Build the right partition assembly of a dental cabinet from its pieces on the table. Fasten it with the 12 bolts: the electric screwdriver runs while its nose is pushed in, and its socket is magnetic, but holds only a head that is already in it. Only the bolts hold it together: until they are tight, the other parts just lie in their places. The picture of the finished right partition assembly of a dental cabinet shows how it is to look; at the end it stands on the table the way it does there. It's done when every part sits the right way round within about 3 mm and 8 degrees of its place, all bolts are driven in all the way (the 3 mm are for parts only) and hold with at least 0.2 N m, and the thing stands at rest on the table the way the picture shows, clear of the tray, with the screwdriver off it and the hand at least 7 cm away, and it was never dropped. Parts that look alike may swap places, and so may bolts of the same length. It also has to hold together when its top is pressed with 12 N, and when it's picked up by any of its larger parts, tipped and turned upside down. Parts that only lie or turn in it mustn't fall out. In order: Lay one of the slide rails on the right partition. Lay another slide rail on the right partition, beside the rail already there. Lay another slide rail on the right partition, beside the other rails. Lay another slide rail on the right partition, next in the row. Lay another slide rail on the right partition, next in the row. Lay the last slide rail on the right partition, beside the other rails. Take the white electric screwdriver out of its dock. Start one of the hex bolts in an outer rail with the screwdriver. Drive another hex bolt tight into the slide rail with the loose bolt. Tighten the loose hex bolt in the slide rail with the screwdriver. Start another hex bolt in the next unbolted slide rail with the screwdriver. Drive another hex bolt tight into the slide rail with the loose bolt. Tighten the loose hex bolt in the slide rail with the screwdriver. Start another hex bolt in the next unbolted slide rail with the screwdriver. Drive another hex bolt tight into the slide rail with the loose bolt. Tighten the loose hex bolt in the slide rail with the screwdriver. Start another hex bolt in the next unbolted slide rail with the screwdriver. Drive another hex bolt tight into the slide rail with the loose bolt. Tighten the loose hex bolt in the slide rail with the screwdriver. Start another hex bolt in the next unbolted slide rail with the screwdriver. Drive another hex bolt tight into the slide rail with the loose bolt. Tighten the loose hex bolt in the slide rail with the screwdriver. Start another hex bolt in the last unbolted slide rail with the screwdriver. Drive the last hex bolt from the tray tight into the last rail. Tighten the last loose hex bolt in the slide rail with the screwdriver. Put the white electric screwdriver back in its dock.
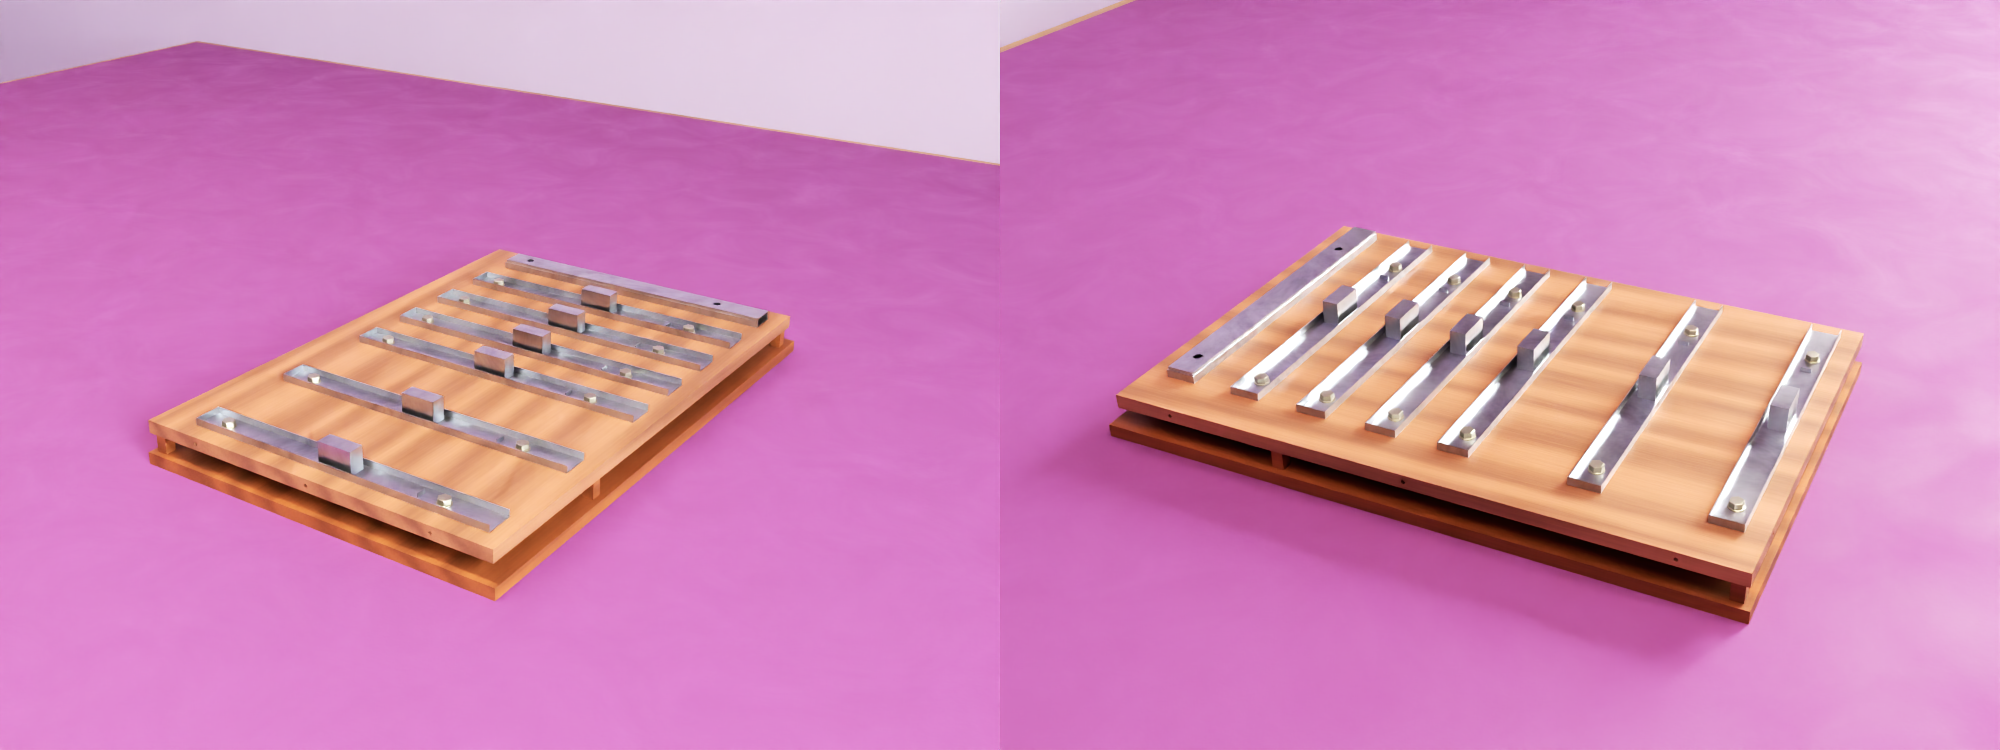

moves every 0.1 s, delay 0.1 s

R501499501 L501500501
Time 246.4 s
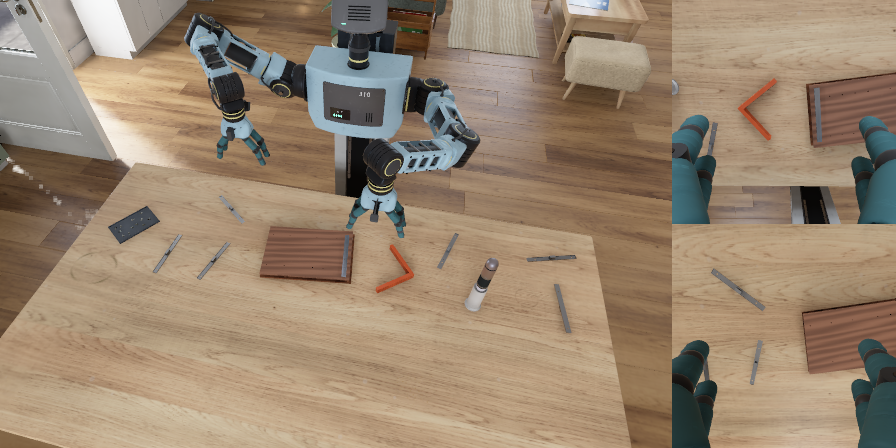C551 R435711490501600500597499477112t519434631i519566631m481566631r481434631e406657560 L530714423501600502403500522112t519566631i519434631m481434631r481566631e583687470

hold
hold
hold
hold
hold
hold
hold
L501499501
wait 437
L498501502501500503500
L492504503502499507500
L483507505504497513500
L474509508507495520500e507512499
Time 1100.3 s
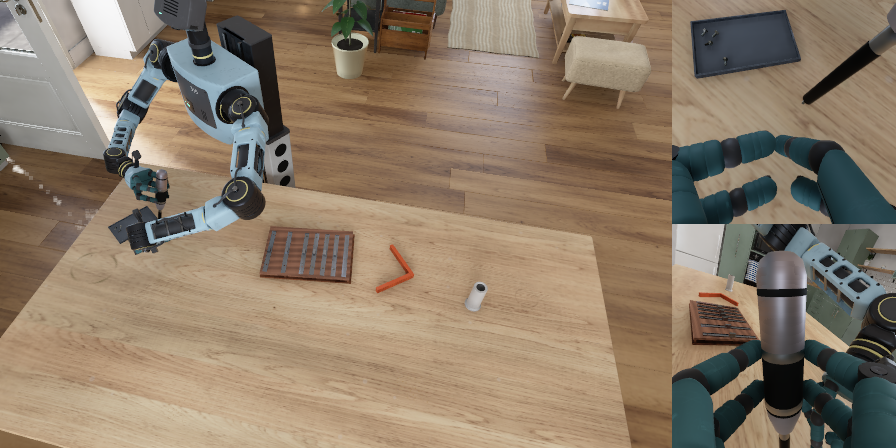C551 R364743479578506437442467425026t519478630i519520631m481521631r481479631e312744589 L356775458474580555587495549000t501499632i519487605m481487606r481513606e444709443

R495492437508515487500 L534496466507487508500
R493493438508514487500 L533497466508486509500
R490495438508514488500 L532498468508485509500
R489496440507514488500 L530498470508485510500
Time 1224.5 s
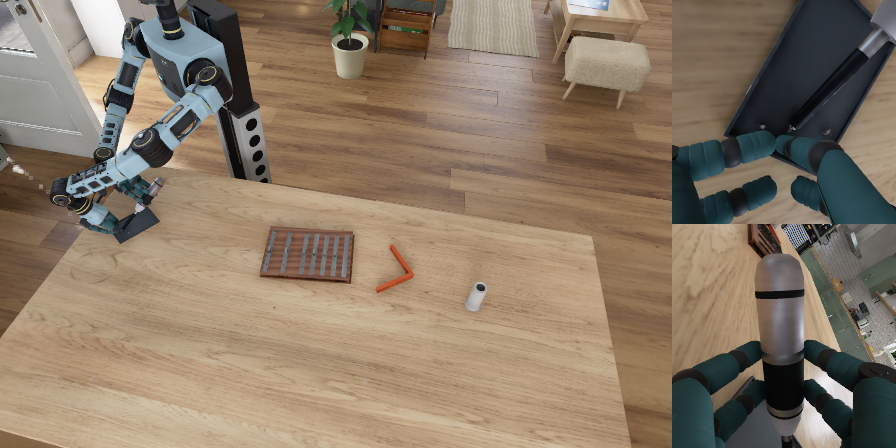C551 R339771504576522439479419444026t518478630i519520630m481521631r481479630e290748612 L312789480529596507592474471000t501500632i519487605m481487606r481513606e366712497

R497499498i501469484m501467484r501532483
R498500498i501469484m501467484r501532483
R498500498i501469484m501467484r501532483
R498500499i501469484m501467484r501532483
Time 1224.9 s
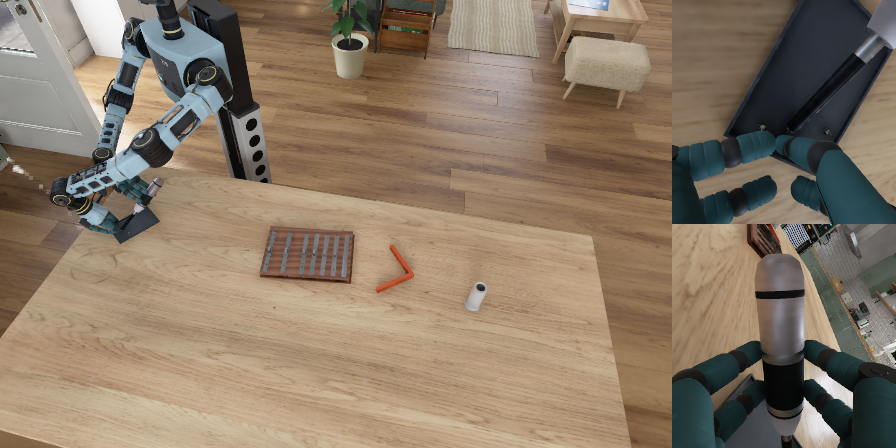C551 R338771504576522439479420444026t518478630i519520630m481521631r481479630e290748611 L312789480529596507592474471000t501500633i519487605m481487606r481513606e366712497

Ri501469484m501467484r501532484
Ri501469484m501467484r501532484
R500498500i501469484m501467484r501532484 Lt501500499
R501497501i501469484m501467484r501532484
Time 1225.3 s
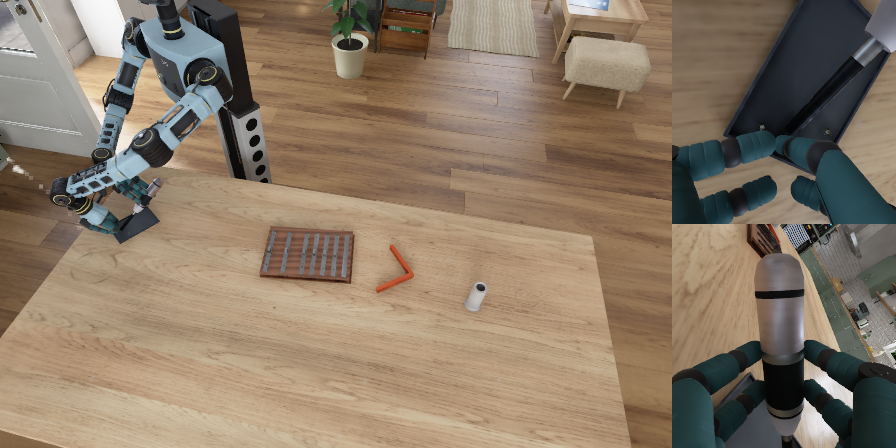C551 R338771503576522439479419444026t518478630i519520630m481521631r481479630e291748611 L312789480529596506592474471000t501500632i519487605m481487606r481513606e366712497

R502495502i501469484m501467484r501532484 L501499501
R503492503i501469484m501467484r501532484 L501494501t500498499
R504489504i501469484m501467484r501532483 L501490501t500499500
R505487505i501469484m501468484r501533483
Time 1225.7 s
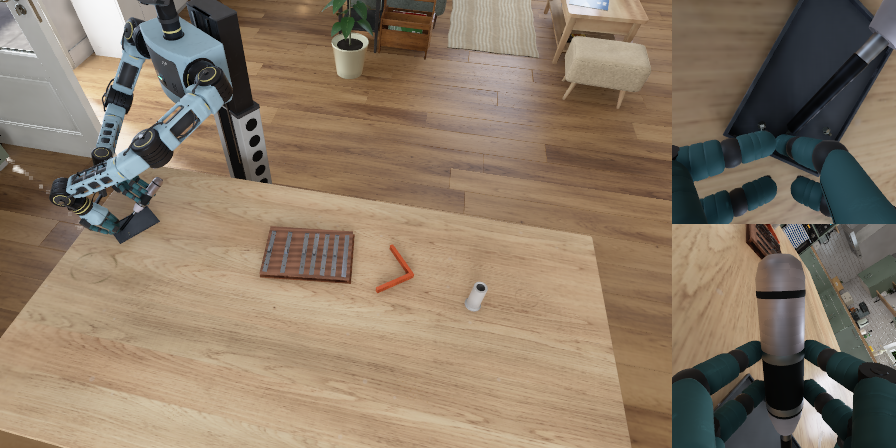C551 R338770503576522439479420444026t518478630i519520630m481521631r481479631e290748612 L312789480529595507592474471000t502500631i519487605m481487606r481513606e366712497

R504489505i501469484m501468484r501533483 L502493501t499501501
Ri501469484m501468484r501533483
Ri501469484m501468484r501533483 L501498501
Ri501469484m501468484r501533483
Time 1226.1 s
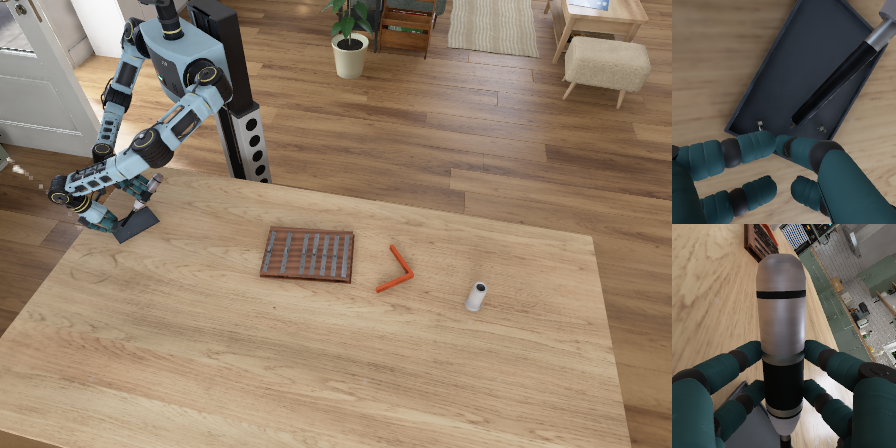C551 R339767505576522439479420444026t518478630i519520630m481521631r481479631e289748613 L312787480529596506592474471000t501500632i519487605m481487606r481513606e367711496

Ri501469484m501468484r501533483
Ri501469484m501468484r501533483
Ri501469484m501468484r501533483
Ri501469484m501468484r501533483
Ri501469484m501468484r501533483
Ri501469484m501468484r501533483
Ri501469484m501468484r501533483
Ri501469484m501468484r501533483
Ri501469484m501468484r501533483
Ri501469484m501468484r501533483
Ri501469484m501468484r501533483
Ri501469484m501468484r501533483
Ri501469484m501468484r501533483
Ri501469484m501468484r501533483
Ri501469484m501468484r501533483
Ri501469484m501468484r501533483
Ri501469484m501468484r501533483
Ri501469484m501468484r501533483
Ri501469484m501468484r501533483
Ri501469484m501468484r501533483
Ri501469484m501468484r501533483
Ri501469484m501468484r501533483
Ri501469484m501468484r501533483
Ri501469484m501468484r501533483
Ri501469484m501468484r501533483
Ri501469484m501468484r501533483
Ri501469484m501468484r501533483
Ri501469484m501468484r501533483
Ri501469484m501468484r501533483
